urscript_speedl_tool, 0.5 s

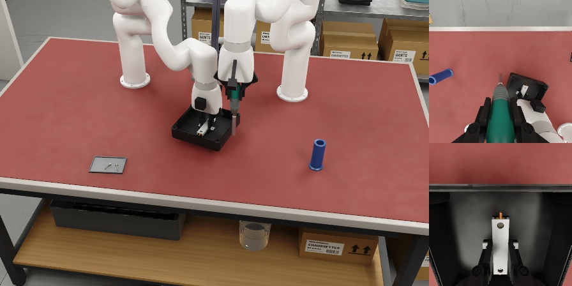R -28 1035 1353, 0 100 0, 90 0 -43, 23. L 62 808 1201, 0 100 0, -99 0 15, 30. Camera 1869, 0 64 76, 100 0 0

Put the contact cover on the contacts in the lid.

speedl(in_tool([0.000, -0.001, -0.020, 0.00, 0.00, 0.00]), a=5) # right
rq_move(147) # right
speedl(in_tool([0.000, 0.000, 0.000, 0.00, 0.00, 0.00]), a=5) # left
rq_move(254) # left
